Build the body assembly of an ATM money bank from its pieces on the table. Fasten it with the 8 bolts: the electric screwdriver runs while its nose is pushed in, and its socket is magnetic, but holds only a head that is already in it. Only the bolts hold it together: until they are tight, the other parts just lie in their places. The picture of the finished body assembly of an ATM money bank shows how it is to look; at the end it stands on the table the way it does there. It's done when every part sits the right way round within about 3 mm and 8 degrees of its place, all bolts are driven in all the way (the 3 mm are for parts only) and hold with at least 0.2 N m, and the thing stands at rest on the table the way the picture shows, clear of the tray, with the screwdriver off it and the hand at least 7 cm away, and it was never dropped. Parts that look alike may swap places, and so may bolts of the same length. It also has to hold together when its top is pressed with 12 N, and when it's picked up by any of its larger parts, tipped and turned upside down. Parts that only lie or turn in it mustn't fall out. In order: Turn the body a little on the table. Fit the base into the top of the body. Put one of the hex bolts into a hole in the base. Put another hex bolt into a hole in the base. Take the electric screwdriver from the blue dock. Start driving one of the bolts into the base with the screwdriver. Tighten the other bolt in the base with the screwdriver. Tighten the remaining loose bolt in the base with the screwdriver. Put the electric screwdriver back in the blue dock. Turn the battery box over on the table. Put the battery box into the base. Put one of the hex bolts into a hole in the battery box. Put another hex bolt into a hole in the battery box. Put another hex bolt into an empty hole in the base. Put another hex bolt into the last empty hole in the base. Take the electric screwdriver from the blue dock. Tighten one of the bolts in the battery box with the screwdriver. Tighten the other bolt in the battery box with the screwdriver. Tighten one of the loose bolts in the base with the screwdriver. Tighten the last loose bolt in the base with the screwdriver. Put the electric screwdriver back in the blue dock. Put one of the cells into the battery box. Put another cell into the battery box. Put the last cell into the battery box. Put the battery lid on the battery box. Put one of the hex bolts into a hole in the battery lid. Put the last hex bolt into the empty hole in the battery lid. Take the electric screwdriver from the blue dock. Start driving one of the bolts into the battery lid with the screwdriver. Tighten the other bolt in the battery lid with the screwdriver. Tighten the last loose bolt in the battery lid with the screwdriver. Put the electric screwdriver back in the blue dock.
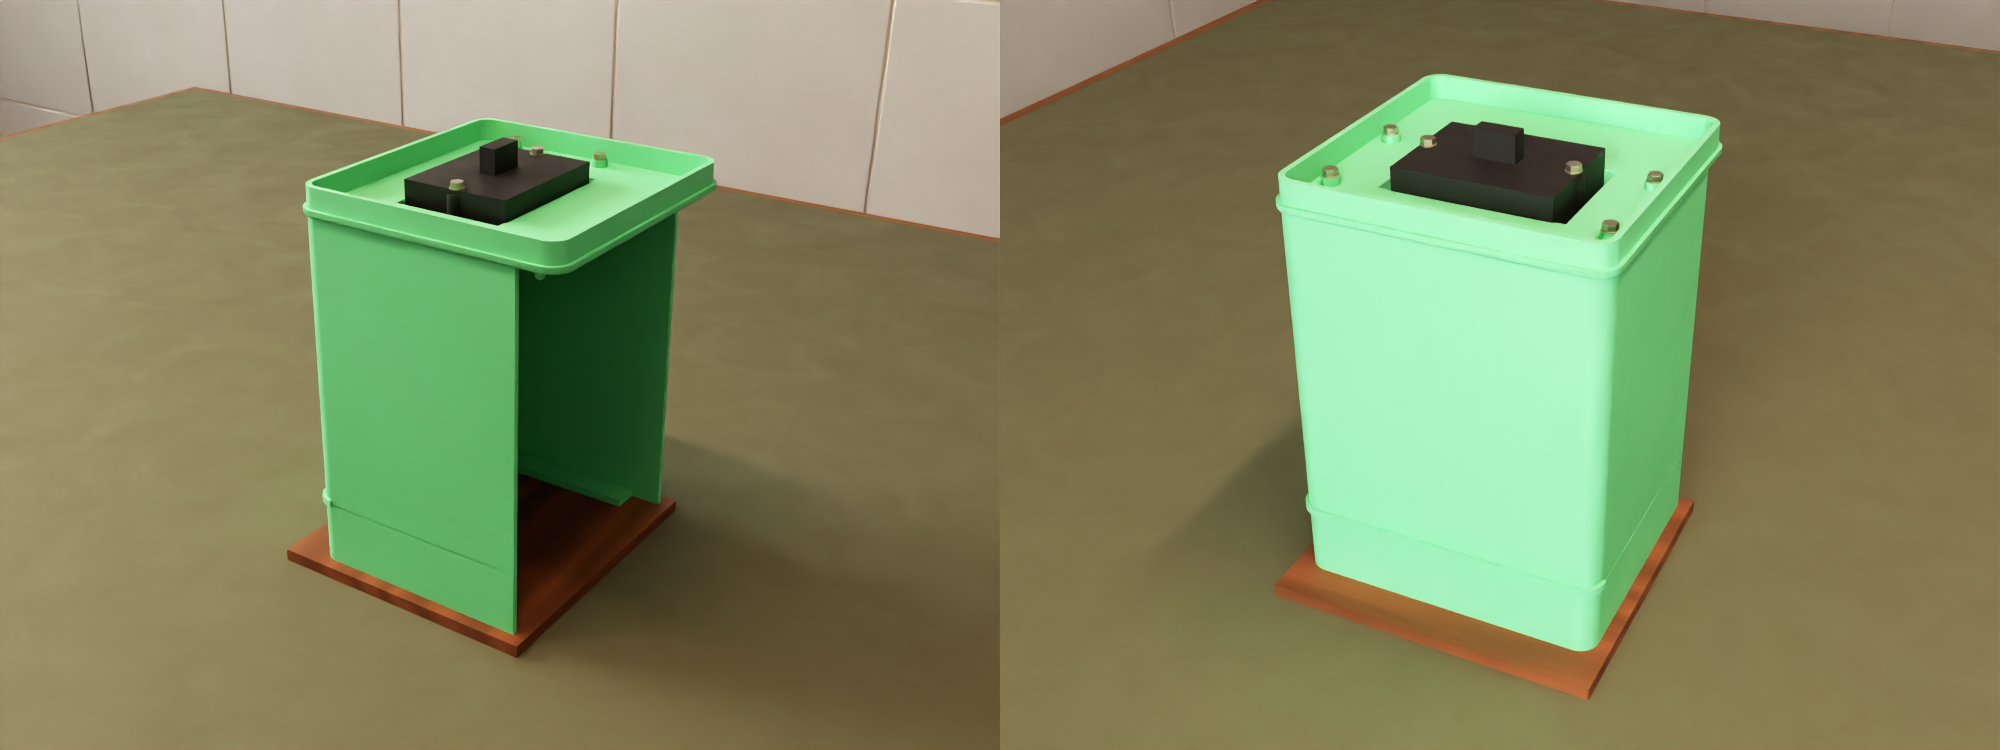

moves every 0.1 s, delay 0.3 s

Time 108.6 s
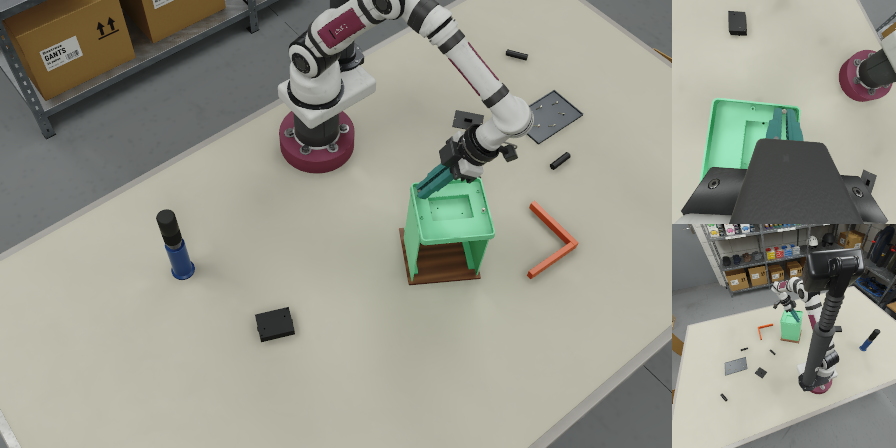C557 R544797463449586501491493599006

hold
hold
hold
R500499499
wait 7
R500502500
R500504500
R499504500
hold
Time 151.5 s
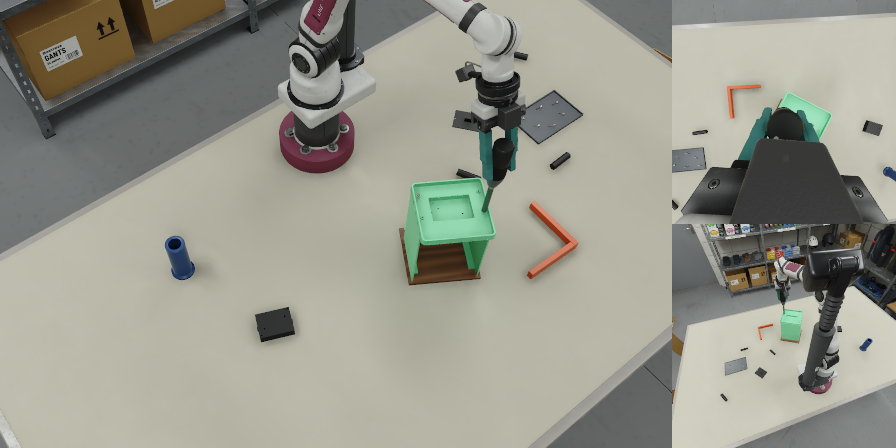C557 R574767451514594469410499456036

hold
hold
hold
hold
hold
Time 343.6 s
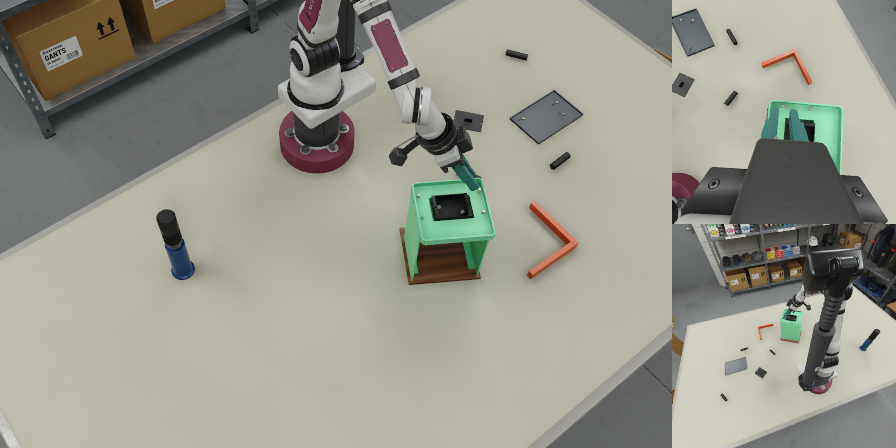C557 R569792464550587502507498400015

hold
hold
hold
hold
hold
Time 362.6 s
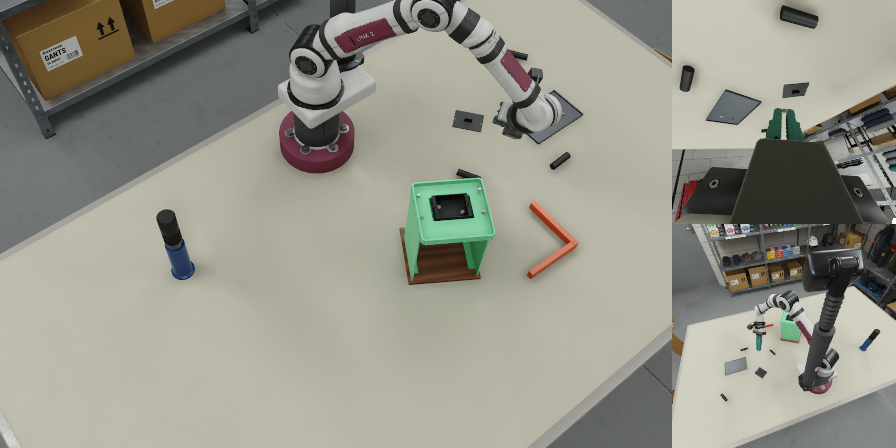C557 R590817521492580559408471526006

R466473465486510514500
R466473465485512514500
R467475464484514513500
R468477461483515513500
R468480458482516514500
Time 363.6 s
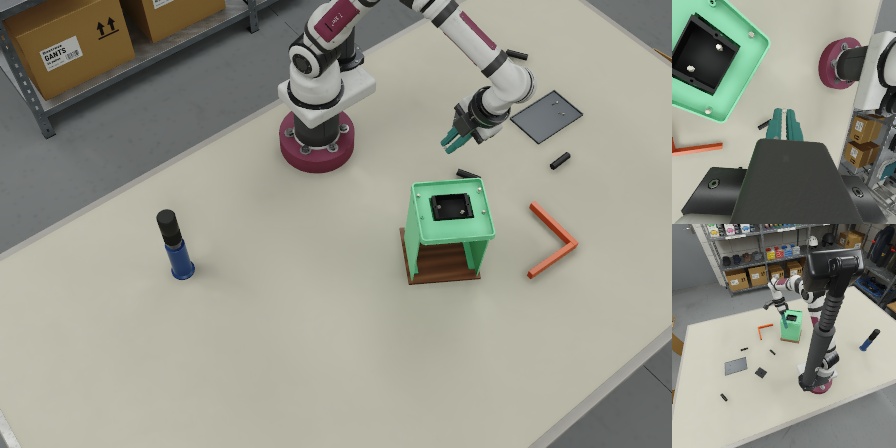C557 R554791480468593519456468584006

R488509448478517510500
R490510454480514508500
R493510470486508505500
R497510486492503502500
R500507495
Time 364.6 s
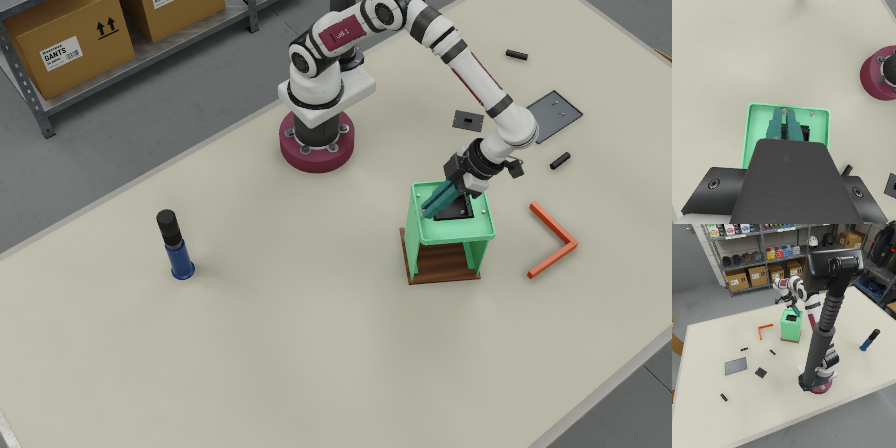C557 R545796451450587493492503600006

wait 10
R500502500
R500503499
hold
hold
hold
hold
hold
R500501500
R500504500
R500507500
hold
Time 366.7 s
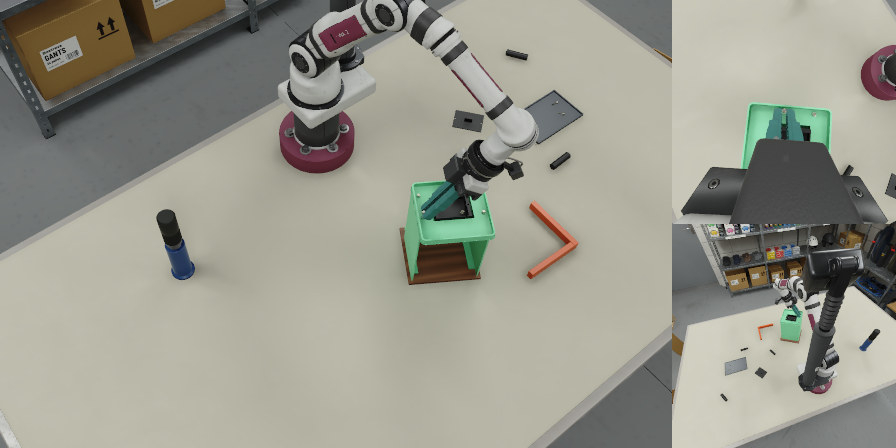C557 R545797450450587493492503600006

hold
hold
hold
hold
hold
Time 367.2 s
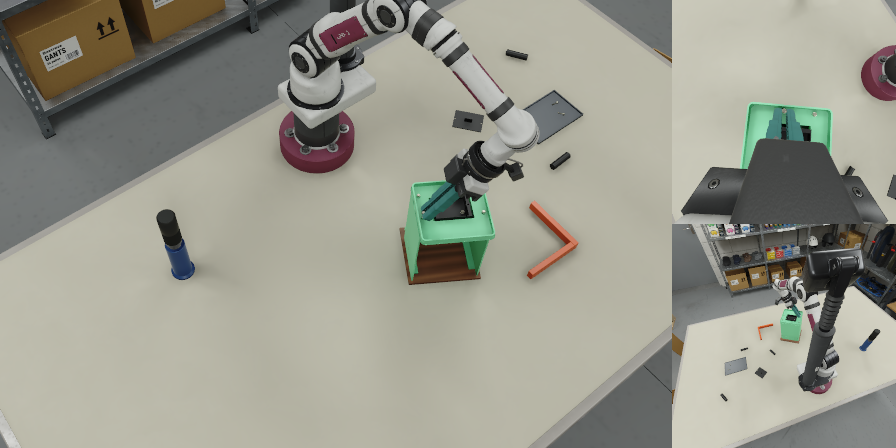C557 R545797450450586493492503600006

R500503500
R500500500
R499499500
R499498500
hold
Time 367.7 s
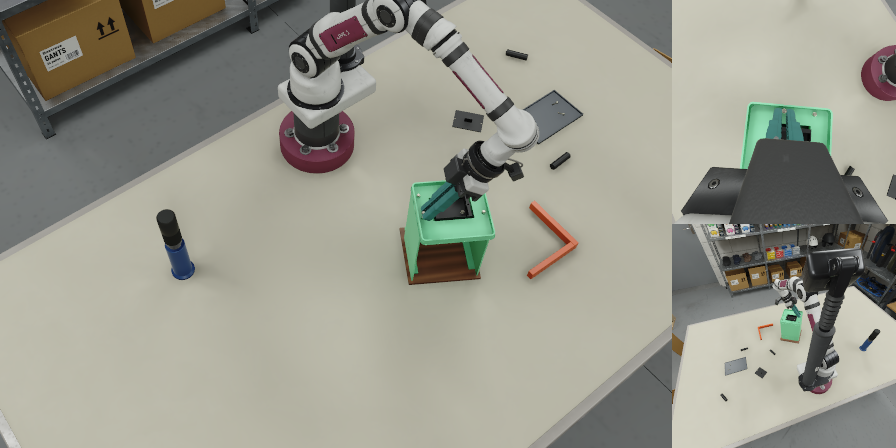C557 R545797450450586493492503600006

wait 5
R500501500
R500503500
R500504500
R500503500
hold
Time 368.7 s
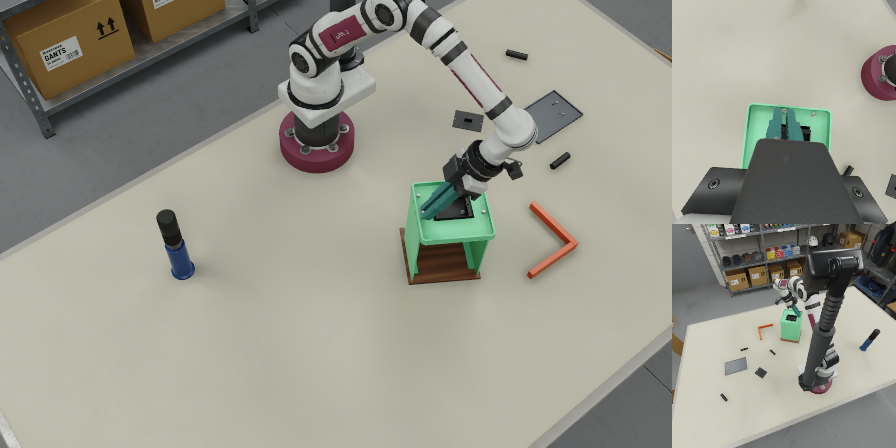C557 R545797450450587493492503600006

hold
hold
hold
hold
R500501500
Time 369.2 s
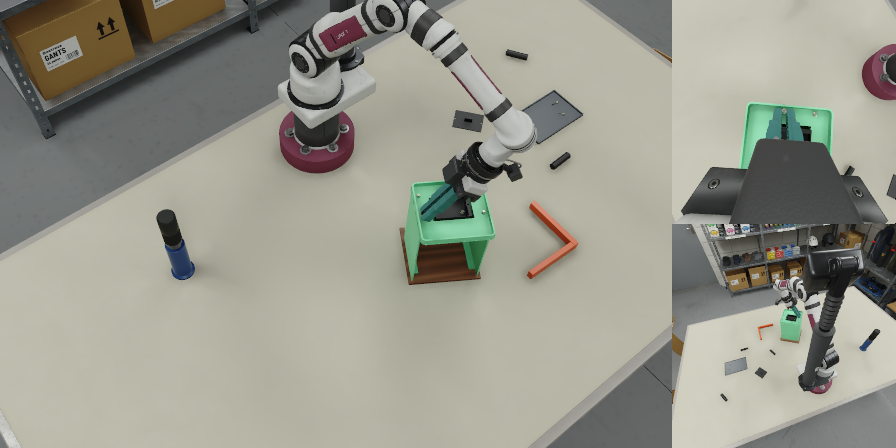C557 R545798450451587493492503600006

R500502500
R500502500
hold
hold
hold
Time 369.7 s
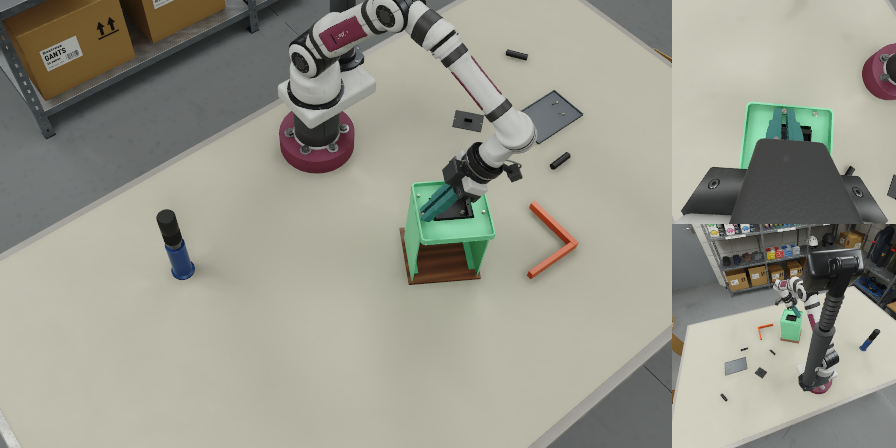C557 R545799450450587493492503600006

hold
R500500500500500500514
R500500500500500500509
hold
hold
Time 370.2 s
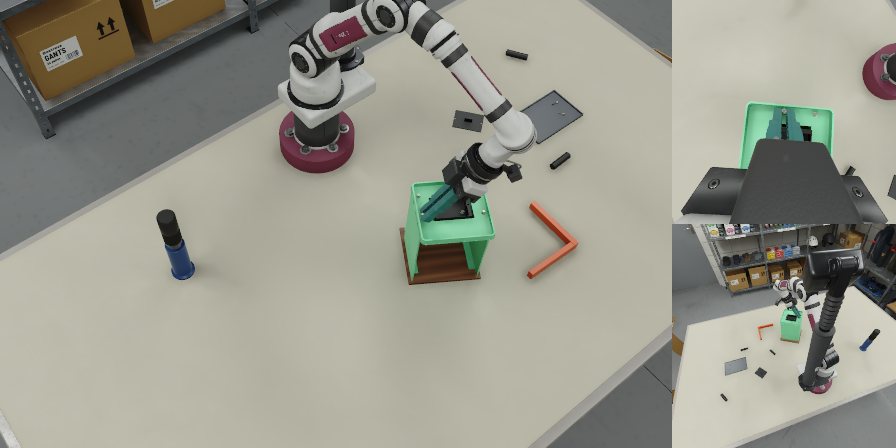C557 R545799450450587493492503600006

hold
R501497500
R503491501
R506487501
R507485501
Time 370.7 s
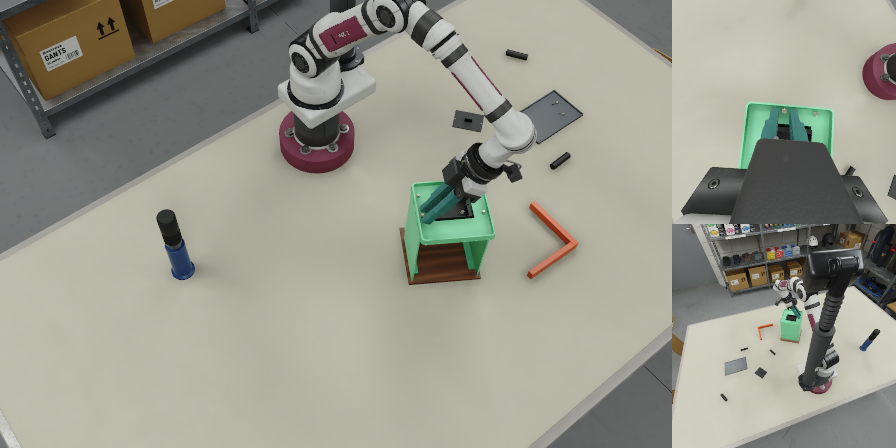C557 R545799450450587493492503600015

R505488500
hold
R500499500
hold
hold
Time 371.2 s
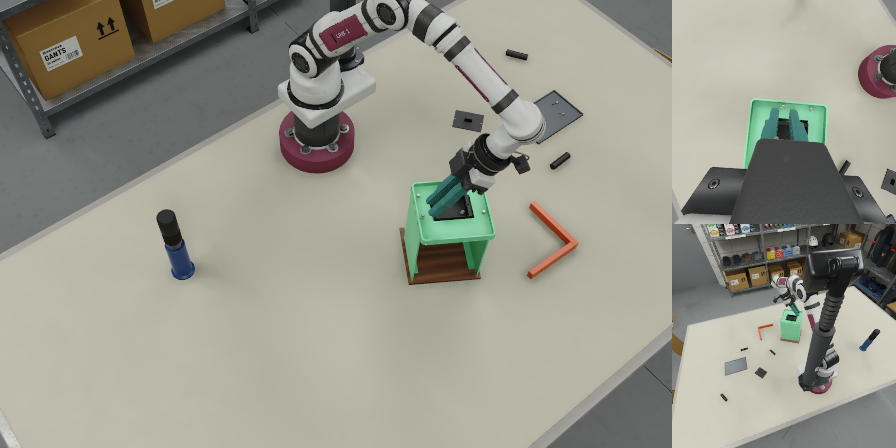C557 R548792451451587493492503600015

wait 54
R499500500500501500540
R493499500500501500540
R484497499501502500540
R472494499501503499535
R462492499501505498500
R454493499501506498500
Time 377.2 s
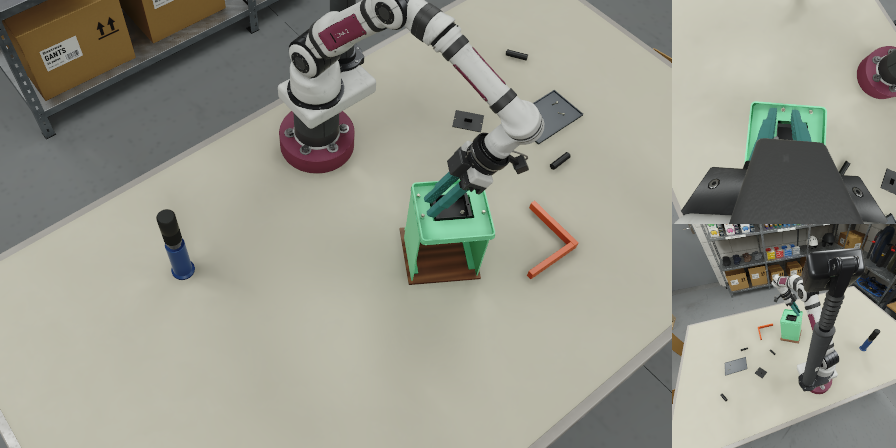C557 R544792451451587494493503600035

R450493499502506498500
R447494499502506498500
R447495498501506498500
R446495498501506498500
R446496498501506498500
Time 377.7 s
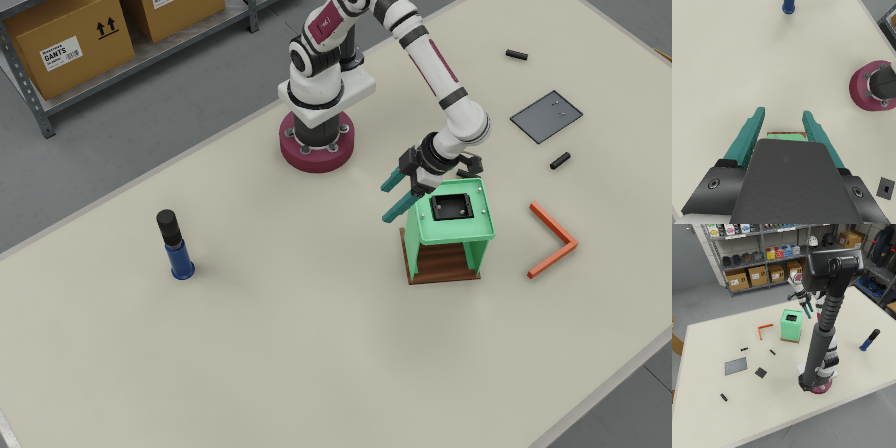C557 R521789450455589501503500600055

R447498497501506498500
R447499496501507499500
R448500496500507499500
R447500496500506499500
R448500497499506499500
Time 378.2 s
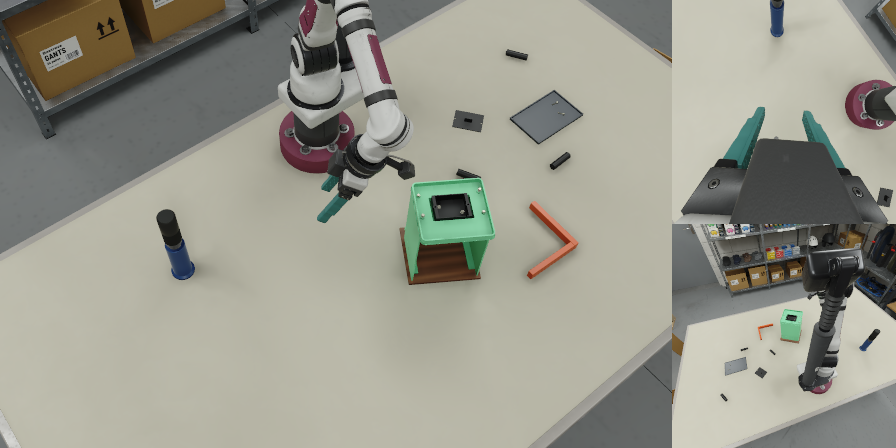C557 R493787449461592508515498599055

R448501497499506500500
R447502497499506500500
R446504496499506500500
R445507497499506500500
R446510498498506500500
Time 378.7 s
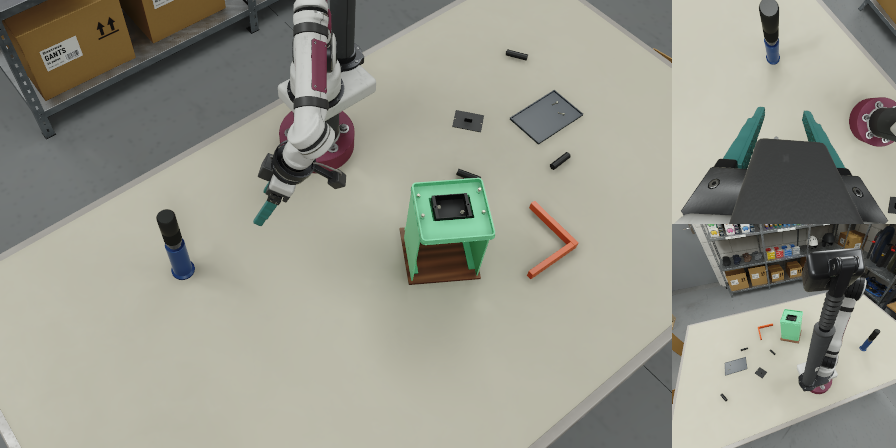C557 R465788448465593511526498596055

R447511498498506500500
R449513499498506500500
R455518500499505501500
R463522501499503501500
R476521501
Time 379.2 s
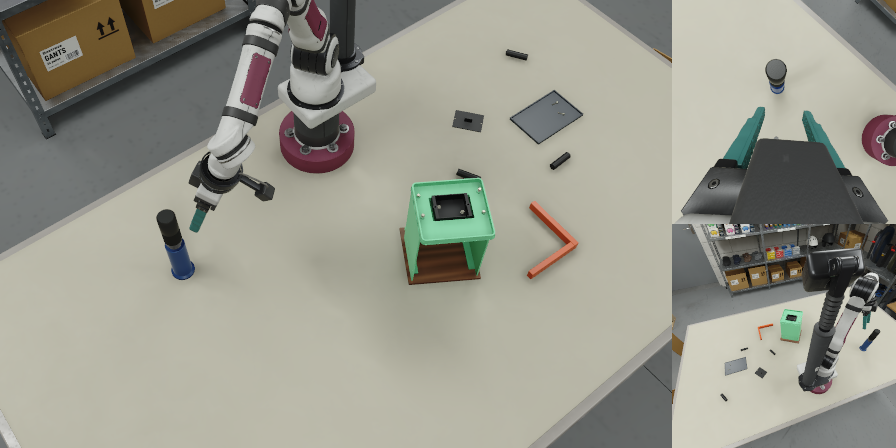C557 R438793447469594513537500593055

R488516501499500501500
R496508501
hold
R500500500
hold
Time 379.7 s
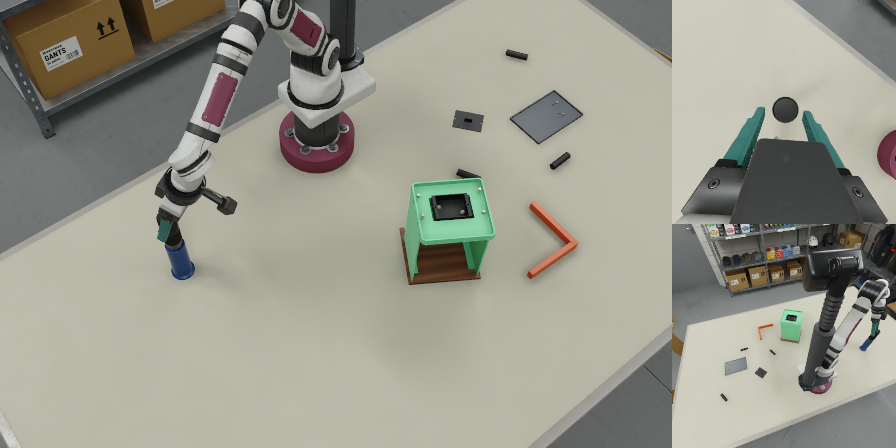C557 R427802448469594513540500592055

hold
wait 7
R499502500
R498506501
R496512502
R493517502
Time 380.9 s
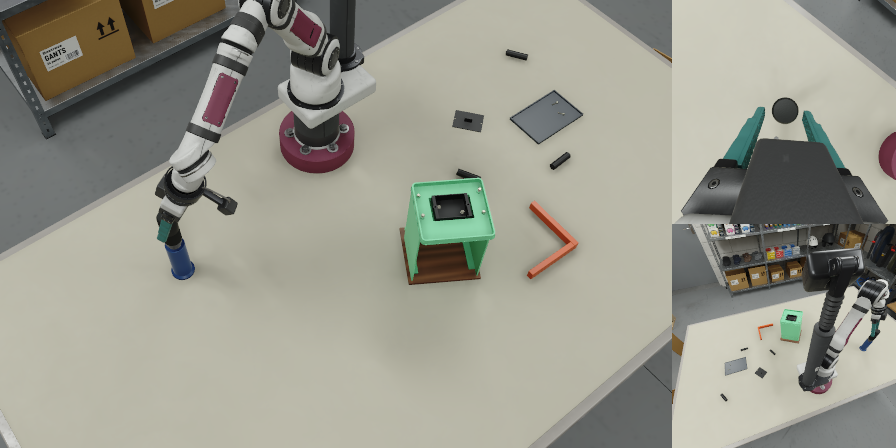C557 R427802448469594513540501592055

R492519502
R494517502
R496513502
R498507501
hold
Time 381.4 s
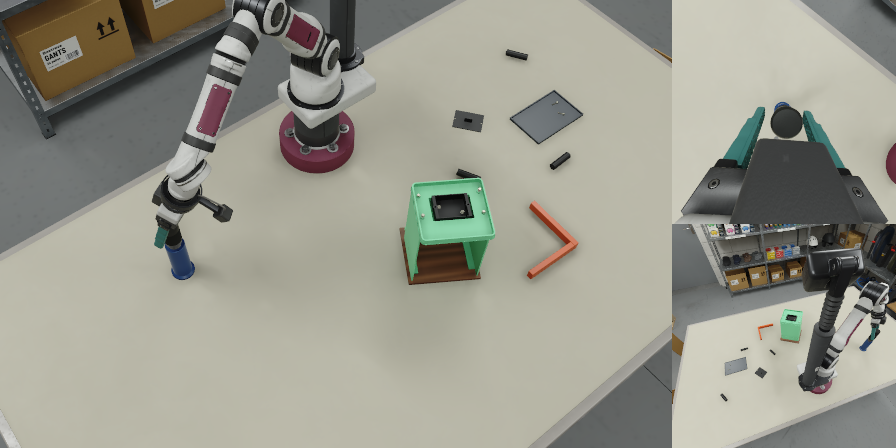C557 R424810449469594513540501592055

hold
R500500500500500500460
R500500500500500500460
R500500500500500500460
R500500500500500500460
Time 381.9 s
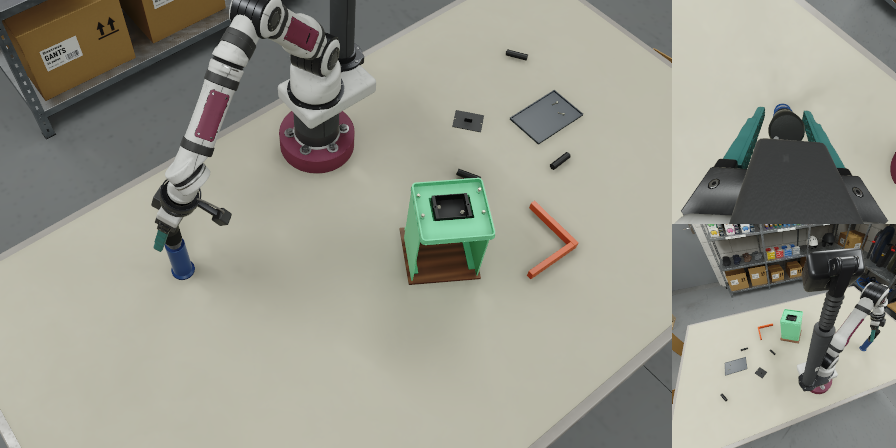C557 R423812449469594513540501592054

hold
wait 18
R499497499
R499492500
R499482500
R500468500
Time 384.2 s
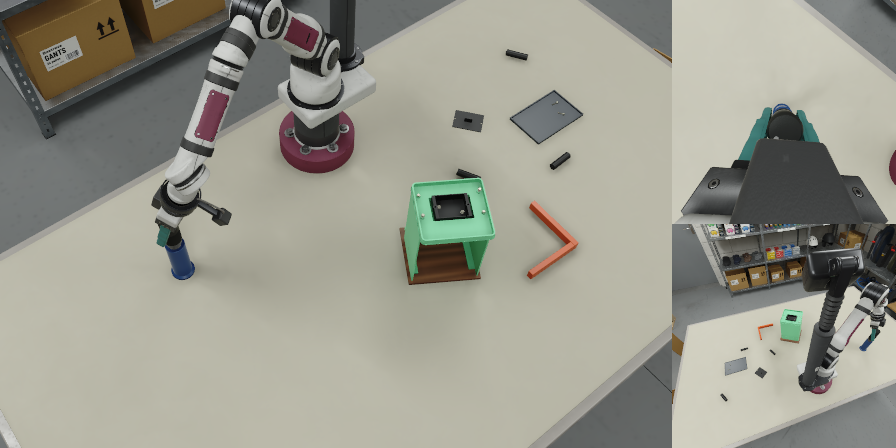C557 R423812449469594513540500592035

R500457500
R500450500
R505449500500498500500
R516455500500492500500
R530464500501485499500
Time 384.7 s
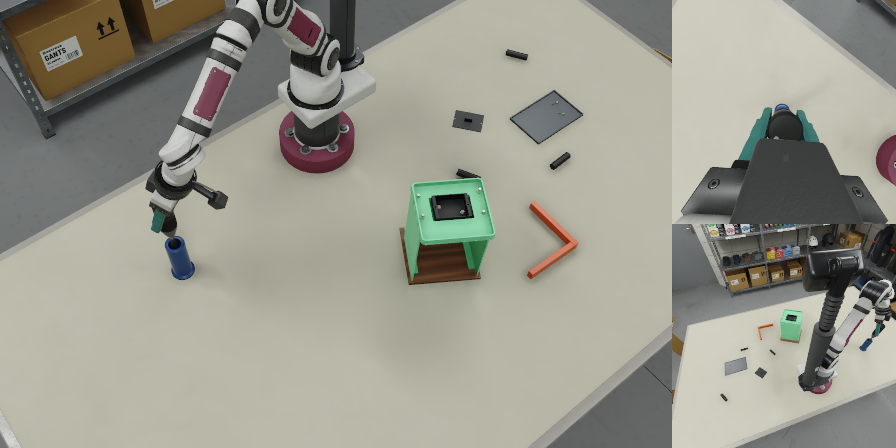C557 R423795449469594512540501592035

R542474501501479499500
R550481501501476498500
R553484501501475498500
R554484501501474497500
R554485500501474497500
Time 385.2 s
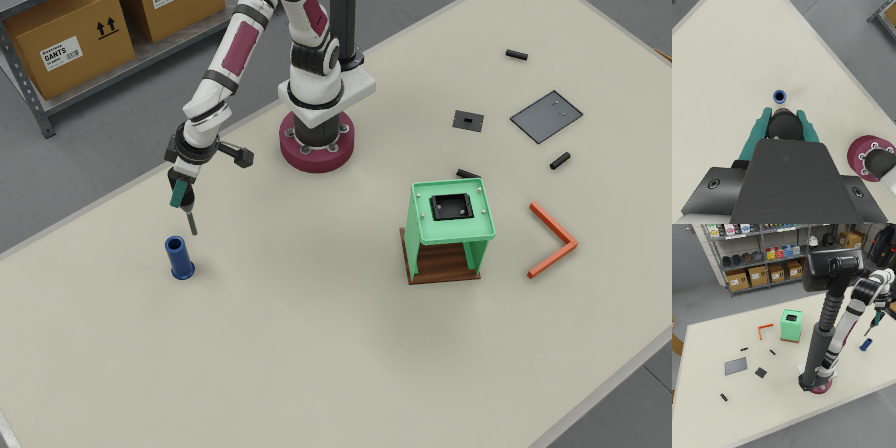C557 R440778449467594503512501599035

R554486499501474498500
R553485500501474498500
R553484501500473498500
R553485502500473498500
R553485502501473498500
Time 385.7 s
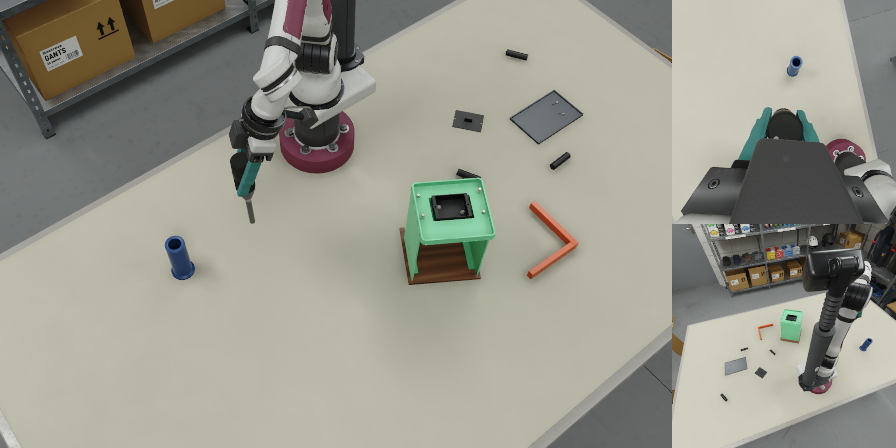C557 R467770449471595490466499594035

R553484501501473498500
R554484500500473498500
R556485500500473499500
R556487500500473499500
R556488501500472499500
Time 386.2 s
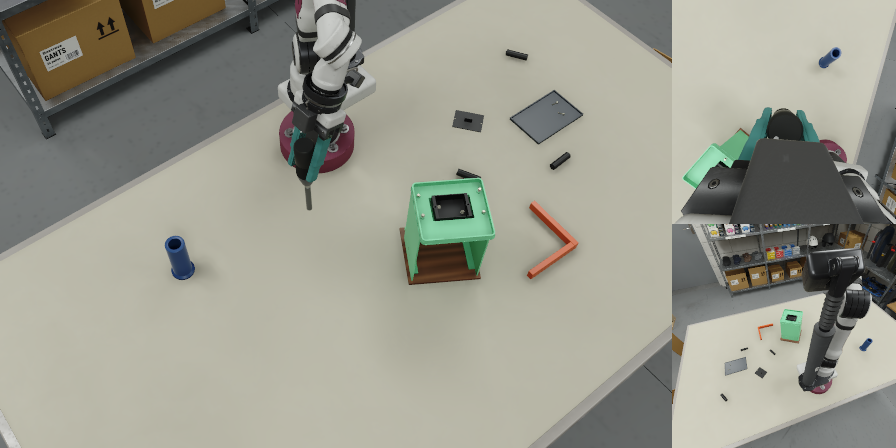C557 R495762449480595478426500568035

R555490501500472499500
R556494502500471499500
R557498502499471499500
R557501502499472499500
R557504502499472499500
